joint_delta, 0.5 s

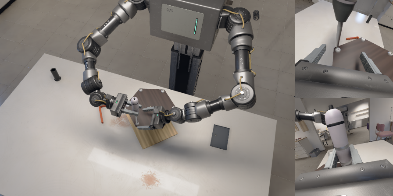R joints 60 31 -72 74 -28 50 -131, 586 -46 358, -9 100 0, 100 9 0, 34. L joints 73 25 -108 89 -7 7 -110, 560 -37 233, 15 -86 -49, -98 -18 0, 100. Torso joints 865. Base. Camera 1138 277 1402, -50 -24 -83, -40 92 -3

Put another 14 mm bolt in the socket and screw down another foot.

R496504502510502496500466 L500500500501500499500500 B500500500
